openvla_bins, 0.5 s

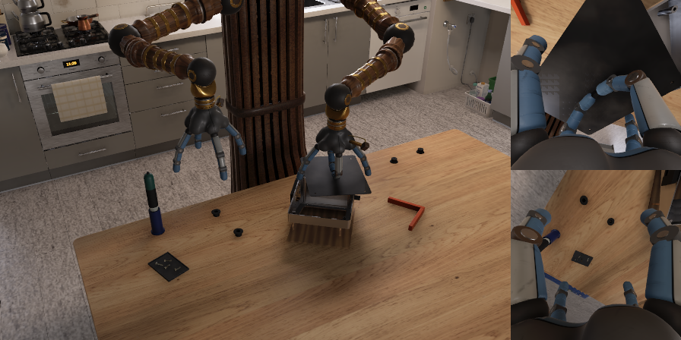R -140 -35 1576, 4 86 52, 43 45 -78, 195, tips 0 -110 179, 109 0 179, 0 109 179, -109 0 179. L 265 14 1713, 4 85 52, 5 52 -85, 11, tips 0 15 163, 115 0 177, 0 -16 162, -116 0 177. Base. Camera 1832, -4 -86 -51

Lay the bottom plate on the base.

128 128 128 128 128 128 255 128 128 128 128 128 128 128 128 128 128 128 128 92 140 121 130 169 154 0 128 128 128 128 128 128 128 128 128 128 128 128 128 128 128
